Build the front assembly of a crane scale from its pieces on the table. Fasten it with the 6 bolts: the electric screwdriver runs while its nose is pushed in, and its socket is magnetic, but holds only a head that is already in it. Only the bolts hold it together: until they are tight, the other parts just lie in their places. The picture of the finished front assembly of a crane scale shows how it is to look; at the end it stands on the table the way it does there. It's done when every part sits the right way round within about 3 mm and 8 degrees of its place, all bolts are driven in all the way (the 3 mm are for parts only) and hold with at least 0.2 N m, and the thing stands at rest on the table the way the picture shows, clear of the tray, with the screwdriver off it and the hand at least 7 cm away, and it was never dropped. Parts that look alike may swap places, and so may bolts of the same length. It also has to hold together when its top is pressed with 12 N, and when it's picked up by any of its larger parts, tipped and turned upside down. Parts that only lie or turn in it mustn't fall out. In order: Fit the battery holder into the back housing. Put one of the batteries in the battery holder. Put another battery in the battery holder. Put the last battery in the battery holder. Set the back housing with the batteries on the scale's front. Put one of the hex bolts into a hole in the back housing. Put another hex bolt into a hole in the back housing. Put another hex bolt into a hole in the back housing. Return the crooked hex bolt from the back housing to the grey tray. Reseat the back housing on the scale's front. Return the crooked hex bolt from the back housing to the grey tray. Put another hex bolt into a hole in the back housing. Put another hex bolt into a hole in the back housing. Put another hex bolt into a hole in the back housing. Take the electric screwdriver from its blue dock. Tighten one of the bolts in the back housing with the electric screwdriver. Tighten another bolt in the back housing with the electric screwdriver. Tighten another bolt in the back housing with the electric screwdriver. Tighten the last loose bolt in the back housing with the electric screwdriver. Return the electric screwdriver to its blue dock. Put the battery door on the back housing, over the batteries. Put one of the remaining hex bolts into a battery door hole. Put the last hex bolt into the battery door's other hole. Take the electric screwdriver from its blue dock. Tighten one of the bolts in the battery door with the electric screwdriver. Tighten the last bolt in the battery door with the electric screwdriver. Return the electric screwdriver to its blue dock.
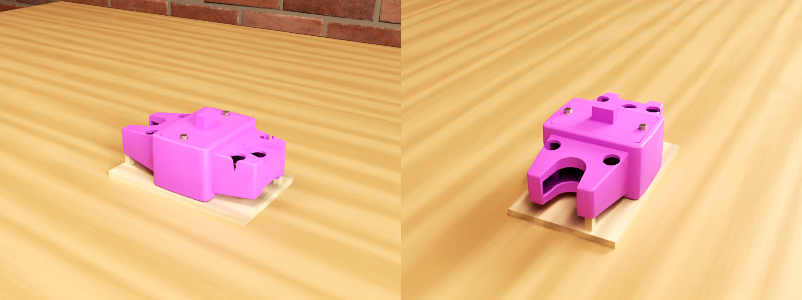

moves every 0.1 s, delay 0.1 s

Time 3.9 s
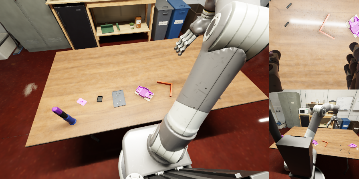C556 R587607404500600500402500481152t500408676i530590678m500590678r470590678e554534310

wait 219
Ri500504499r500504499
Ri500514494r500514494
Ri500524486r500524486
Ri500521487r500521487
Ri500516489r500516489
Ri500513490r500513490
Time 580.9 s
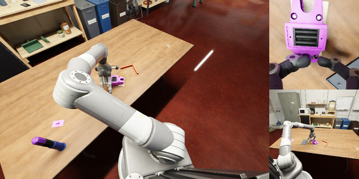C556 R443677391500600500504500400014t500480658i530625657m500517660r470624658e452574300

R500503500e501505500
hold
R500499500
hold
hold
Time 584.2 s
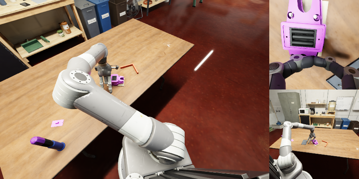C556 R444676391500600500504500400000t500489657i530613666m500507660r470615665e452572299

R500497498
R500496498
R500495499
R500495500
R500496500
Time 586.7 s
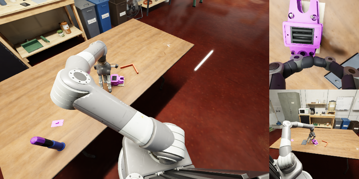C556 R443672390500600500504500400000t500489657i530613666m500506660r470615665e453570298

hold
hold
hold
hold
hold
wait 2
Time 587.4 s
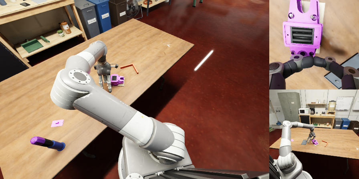C556 R443672390500600500504500400000t500489657i530613666m500506660r470615665e453570298

hold
hold
hold
hold
hold
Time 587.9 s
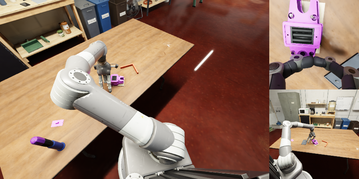C556 R443672390500600500504500400000t500489657i530613666m500506660r470615665e453570298

hold
hold
hold
hold
hold
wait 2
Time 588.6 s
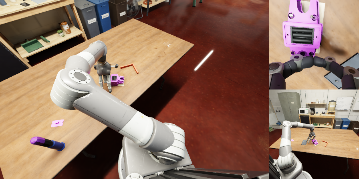C556 R443672390500600500504500400000t500489657i530613666m500506660r470615665e453570298

hold
hold
hold
hold
hold
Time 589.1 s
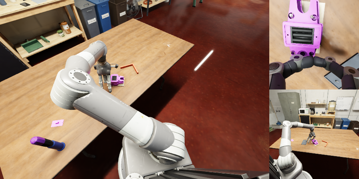C556 R443672390500600500504500400000t500489657i530613666m500506660r470615665e453570298

hold
hold
hold
hold
hold
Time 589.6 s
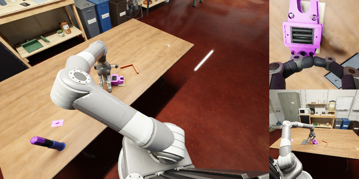C556 R443672390500600500504500400000t500489657i530613666m500506660r470615665e453570298

hold
hold
hold
hold
hold
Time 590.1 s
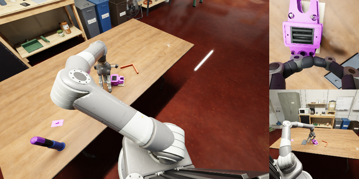C556 R443672390500600500504500400000t500489657i530613666m500506660r470615665e453570298

hold
hold
hold
hold
hold
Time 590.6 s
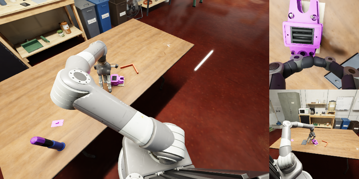C556 R443672390500600500504500400000t500489657i530613666m500506660r470615665e453570298

hold
hold
hold
hold
hold
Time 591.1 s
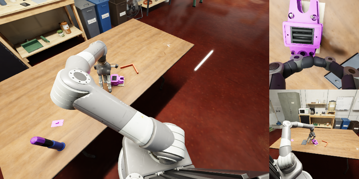C556 R443672390500600500504500400000t500489657i530613666m500506660r470615665e453570298

hold
hold
hold
hold
hold
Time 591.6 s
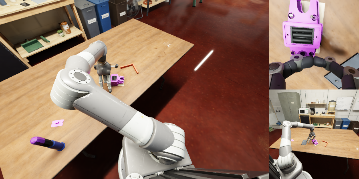C556 R443672390500600500504500400000t500489657i530613666m500506660r470615665e453570298

hold
hold
hold
hold
hold
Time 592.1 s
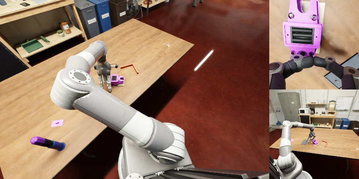C556 R443672390500600500504500400000t500489657i530613666m500506660r470615665e453570298

hold
hold
hold
hold
hold
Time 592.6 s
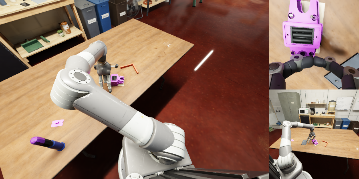C556 R443672390500600500504500400000t500489657i530613666m500506660r470615665e453570298

hold
hold
hold
hold
hold
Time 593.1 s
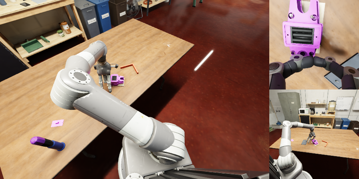C556 R443672390500600500504500400000t500489657i530613666m500506660r470615665e453570298

hold
hold
hold
hold
hold
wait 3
